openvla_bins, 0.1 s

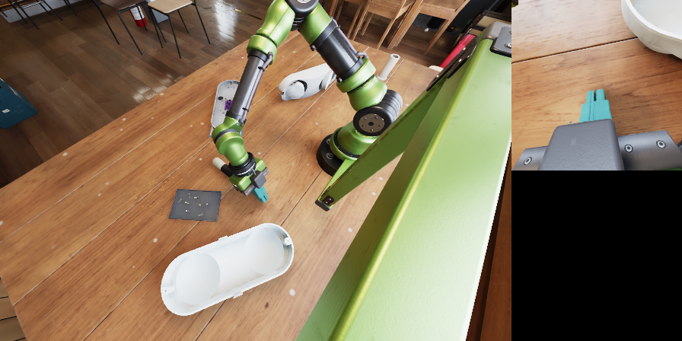R 20 80 521, 38 69 61, -64 67 -36, 2. Camera 527, 0 -47 -88

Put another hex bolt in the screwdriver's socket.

128 128 128 128 128 128 53
